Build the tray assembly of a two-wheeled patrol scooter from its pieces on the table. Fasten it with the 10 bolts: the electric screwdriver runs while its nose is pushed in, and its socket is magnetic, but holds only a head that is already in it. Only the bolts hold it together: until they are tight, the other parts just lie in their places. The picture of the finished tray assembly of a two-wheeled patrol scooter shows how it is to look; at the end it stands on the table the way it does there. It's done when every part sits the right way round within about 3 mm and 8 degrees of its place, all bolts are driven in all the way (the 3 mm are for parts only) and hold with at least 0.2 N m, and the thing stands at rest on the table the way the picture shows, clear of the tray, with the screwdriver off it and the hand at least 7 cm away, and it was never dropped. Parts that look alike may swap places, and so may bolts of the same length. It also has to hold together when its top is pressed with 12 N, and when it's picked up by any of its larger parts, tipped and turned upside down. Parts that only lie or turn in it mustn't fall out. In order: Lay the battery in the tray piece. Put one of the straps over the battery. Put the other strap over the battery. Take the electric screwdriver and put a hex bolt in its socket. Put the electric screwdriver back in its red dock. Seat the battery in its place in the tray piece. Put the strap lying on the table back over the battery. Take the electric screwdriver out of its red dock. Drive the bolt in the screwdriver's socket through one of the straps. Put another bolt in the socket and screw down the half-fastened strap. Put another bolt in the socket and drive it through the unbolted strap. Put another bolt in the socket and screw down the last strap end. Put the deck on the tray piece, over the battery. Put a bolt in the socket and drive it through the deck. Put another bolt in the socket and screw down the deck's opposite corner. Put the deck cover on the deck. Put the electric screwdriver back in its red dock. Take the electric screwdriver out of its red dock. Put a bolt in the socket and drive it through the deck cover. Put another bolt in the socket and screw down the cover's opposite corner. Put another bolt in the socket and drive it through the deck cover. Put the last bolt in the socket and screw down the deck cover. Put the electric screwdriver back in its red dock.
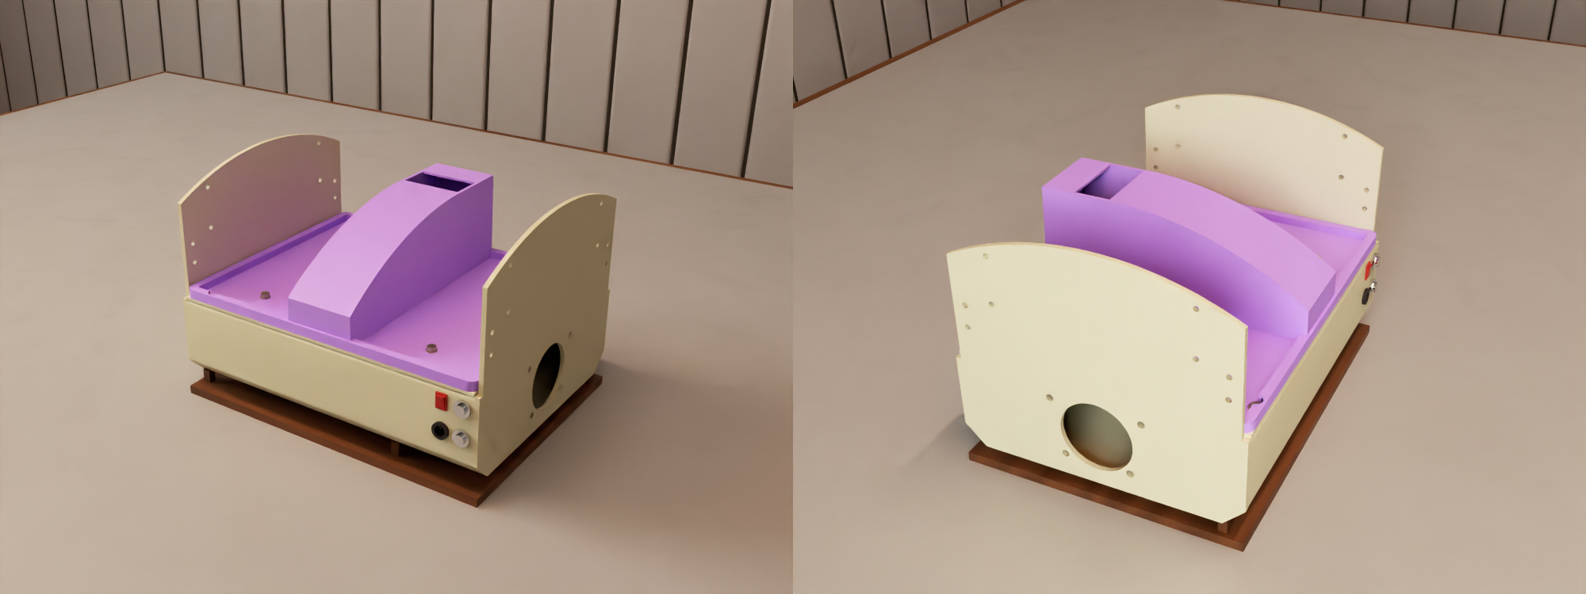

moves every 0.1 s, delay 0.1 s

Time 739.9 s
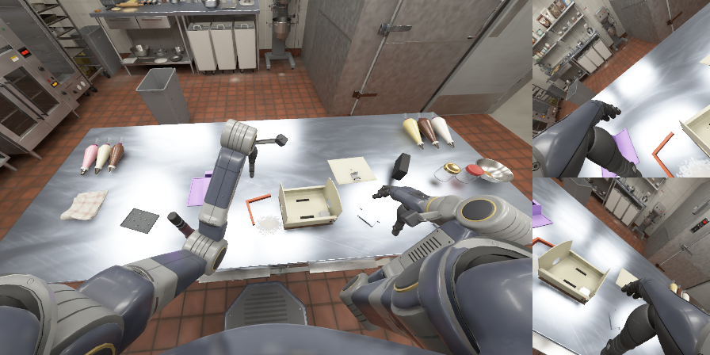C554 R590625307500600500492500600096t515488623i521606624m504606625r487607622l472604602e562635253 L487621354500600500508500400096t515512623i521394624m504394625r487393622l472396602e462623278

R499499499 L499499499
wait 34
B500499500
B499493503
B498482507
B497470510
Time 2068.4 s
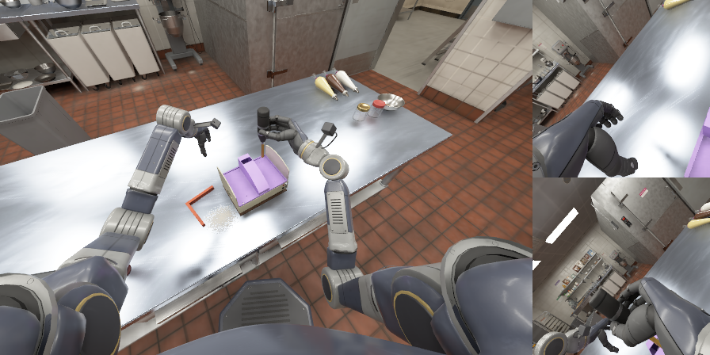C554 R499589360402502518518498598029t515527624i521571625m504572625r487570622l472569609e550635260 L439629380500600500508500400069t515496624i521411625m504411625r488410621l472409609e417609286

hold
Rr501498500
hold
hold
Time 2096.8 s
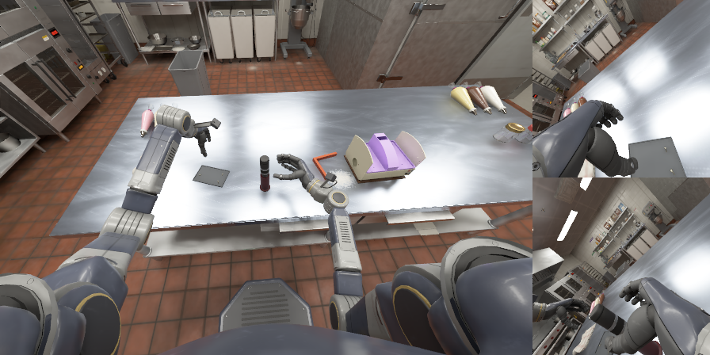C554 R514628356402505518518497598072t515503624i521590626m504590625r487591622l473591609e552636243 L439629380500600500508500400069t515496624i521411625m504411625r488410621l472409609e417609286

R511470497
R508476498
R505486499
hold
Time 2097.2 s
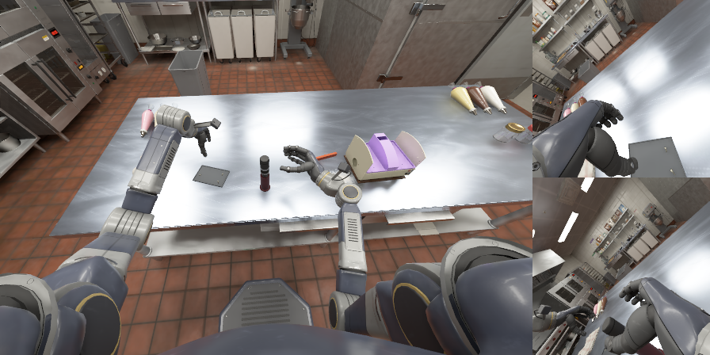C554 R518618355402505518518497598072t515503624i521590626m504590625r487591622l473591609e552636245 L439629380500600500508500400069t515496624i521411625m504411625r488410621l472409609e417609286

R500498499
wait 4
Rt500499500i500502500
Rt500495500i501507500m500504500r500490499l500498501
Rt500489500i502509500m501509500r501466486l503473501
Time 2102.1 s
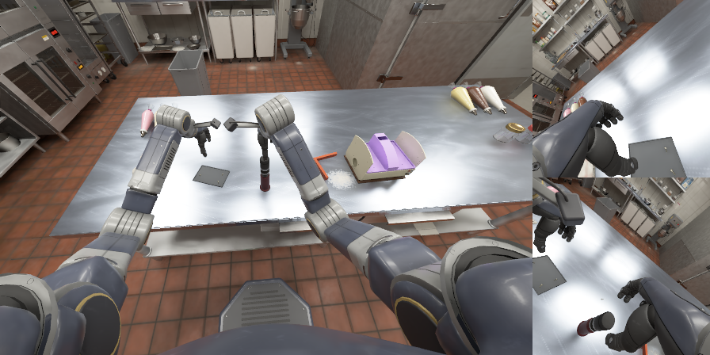C554 R499612359499600500492500600064t515507625i524586626m506586625r490541566l479539560e542616296 L440629380500600500508500400069t515496624i521411625m504411625r488410621l472409609e417609286

R500510495502500498500
R499516495503500497500
R499521495503500497500
R500524497
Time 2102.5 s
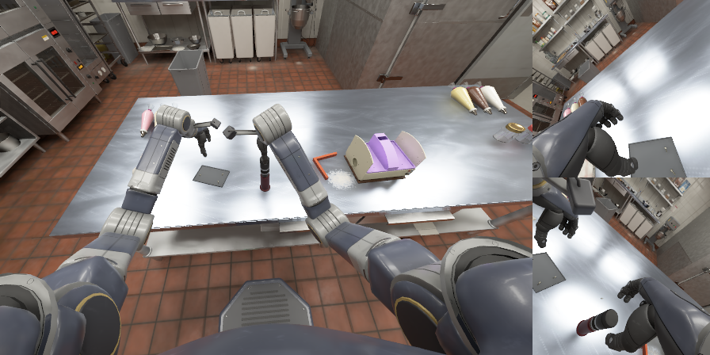C554 R498617358503600504492497600064t515507625i524586626m506586625r490541566l479539560e543620291 L440629380500600500508500400069t515496624i521411625m504411625r488410621l472409609e417609286

R500525499501500499500
R501525499
R502525498501500500500
R502523499
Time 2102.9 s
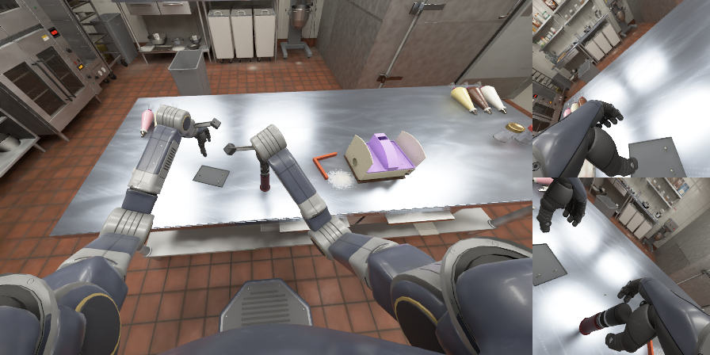C554 R498629358505600505491496600064t515507625i524586626m506586625r490541566l479539560e545625284 L440629380500600500508500400069t515496624i521411625m504411625r488410621l472409609e417609286

R502520501
R501517501
R501515500
R501511500
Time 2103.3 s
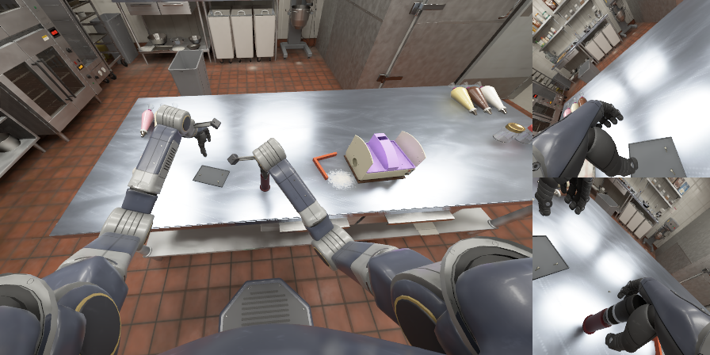C554 R499638358504600505491495600064t515507625i524586626m506586625r490541566l479539560e547628280 L439629380500600500508500400069t515496624i521411625m504411625r488410621l472409609e417609286

R501506500
R501503499
R501501499
hold
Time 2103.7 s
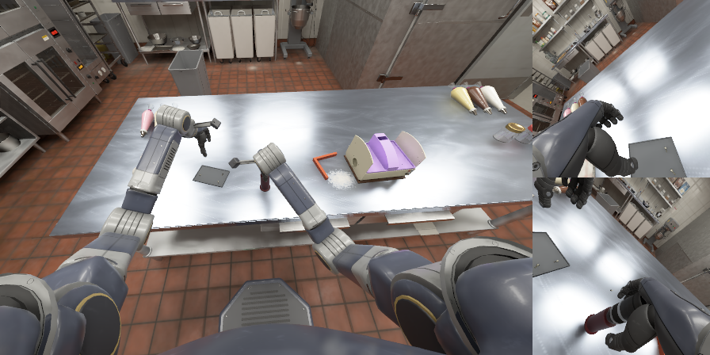C554 R499640359504600506491495599064t515507625i524586626m506586625r490541566l479539560e547628280 L439629380500600500508500400069t515496624i521411625m504411625r488410621l472409609e417609286

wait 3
Rt500501500i500499500m500498500
Rt500509500i500490500m500490500
Rt500505500i499498500m500497500
Rt501517498i499492499m500493498r500500497l500500498
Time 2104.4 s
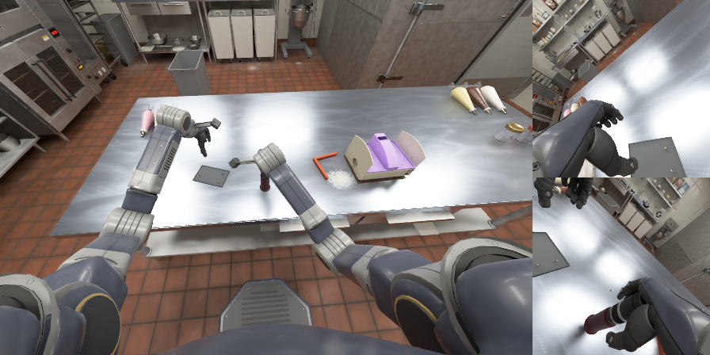C554 R499640359504600506491495599052t515513625i524580626m506580625r490541566l479539560e547628280 L439629380500600500508500400069t515496624i521411625m504411625r488410621l472409609e417609286

Rt502529494i499486498m500487497l500500497
Rt502533491i499482497m499483496r500500497l501500497
Ri499486497m499486497r500500497l501501497
Rt502526491i499486497m500487497
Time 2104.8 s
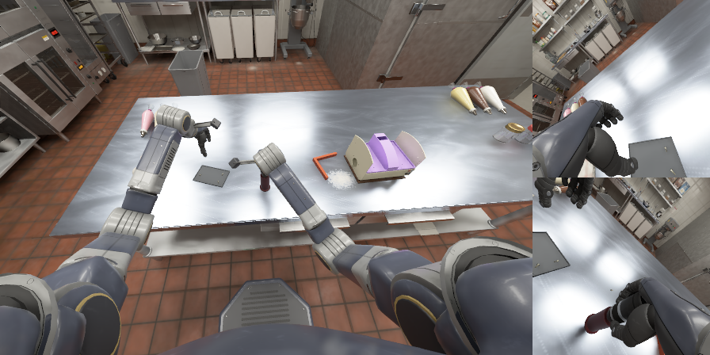C554 R499640359504600505491495600028t516527623i523571624m506571623r490541562l479539556e547628280 L440629380500600500508500400069t515496624i521411625m504411625r488410621l472409609e417609287

Rr500500497l500500498
Rt502529489i498484496m500486496r500500497l500500498
Ri498485496l500500498
Rr499501497l500501498
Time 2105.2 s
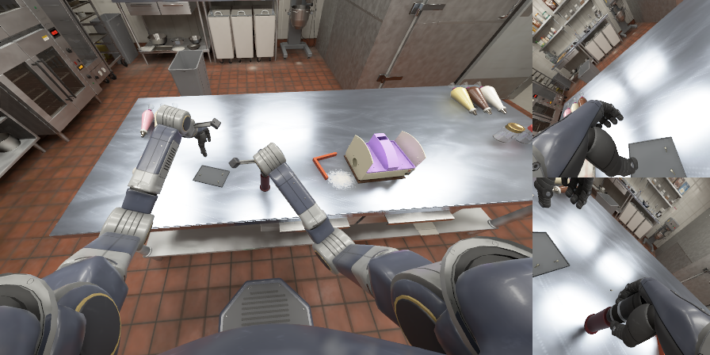C554 R499640359504600505492495600028t516527623i523570625m506570624r491541559l479540553e547628280 L440629380500600500508500400069t515496624i521411625m504411625r488410621l472409609e417609286

Rl500501498
hold
Rr500501499l500501499
hold
Rr500501499
R501500499r500501499
R501496499
R501489499
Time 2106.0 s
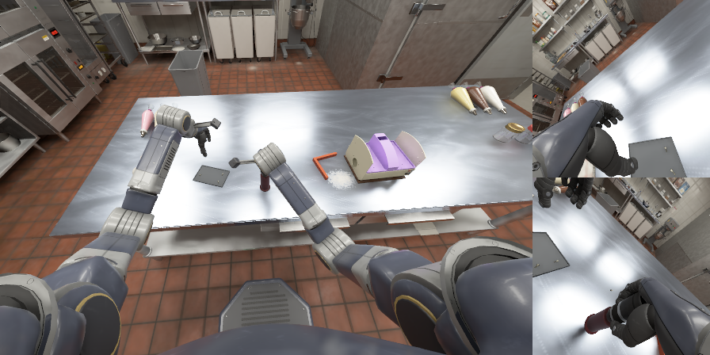C554 R499640359504600505492495600028t516527623i524570625m506570624r490543556l478541551e547628280 L439629380500600500508500400069t515496624i521411625m504411625r488410621l472409609e417609286

R502479498m500486495
R502471498500499501500t503529489
R501466498498500502500
R501463499498500502500
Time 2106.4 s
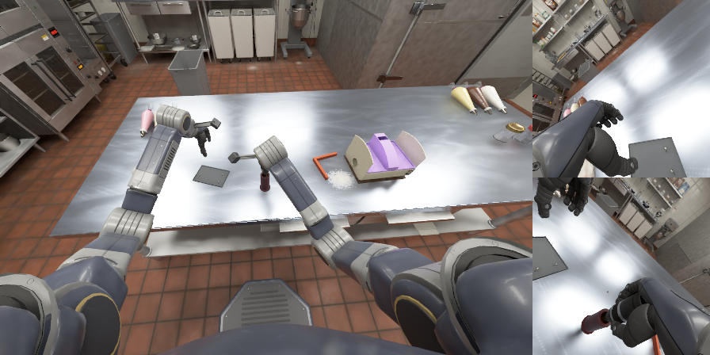C554 R499631358503600504491496600028t515527623i524570625m506570624r490543556l478541551e545625285 L439629380500600500508500400069t515496624i521411625m504411625r488410621l472409609e417609286

R505460500498500502500
R512460500498500502500t504529489e500484522
R524463498500500502500
R535468496502500501500
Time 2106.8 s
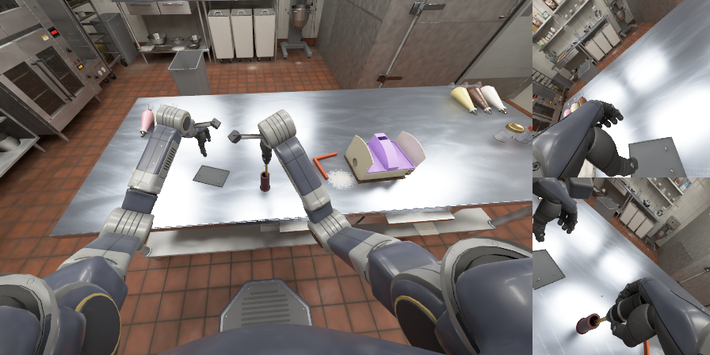C554 R503614358500600502491498600028t516527623i524570625m506570624r490543556l478541551e545619293 L440629380500600500508500400069t515496624i521411625m504411625r488410621l472409609e417609286

R542472494503500501500
R545475494503500500500
R546478496504500500500
R545479498504500500500
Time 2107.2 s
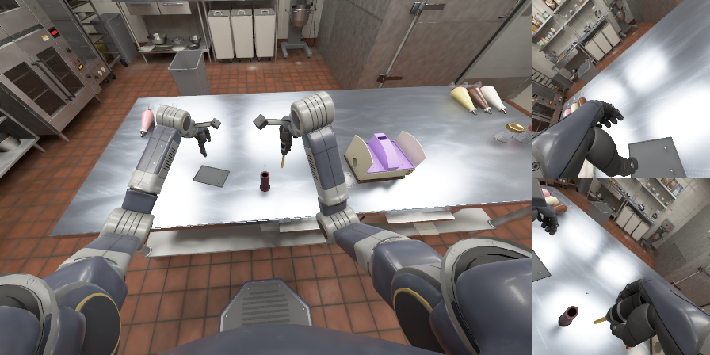C554 R522603357499600507491493599028t516527623i524570625m506570624r490543556l478541551e552618295 L439629380500600500508500400069t515496624i521411625m504411625r488410621l472409609e417609286

R545480498504500500500
R542481498504500500500
R534484497
R525488497502501500500
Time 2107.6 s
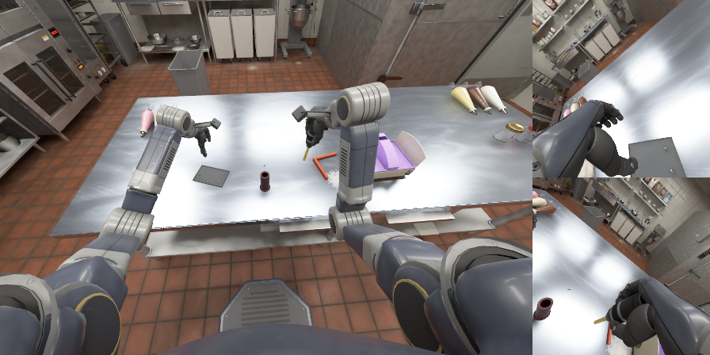C554 R541595356499599513491487599028t516527623i524570625m506570624r490543556l478541551e559616296 L439629380500600500508500400069t515496624i521411625m504411625r488410621l472409609e417609286

R513493498
hold
R499499499500500500500m500485495
R499499499
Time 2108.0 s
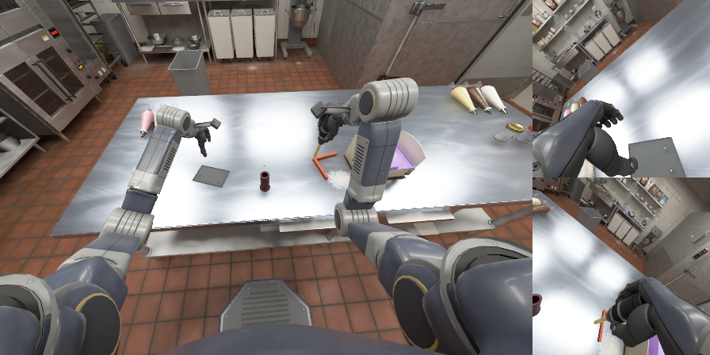C554 R545592356499599514492486599027t516527623i524570625m506570624r490543556l478541551e560616297 L439629380500600500508500400069t515496624i521411625m504411625r488410621l472409609e417609286

hold
hold
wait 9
B501500500
Rt504529489 B507500500
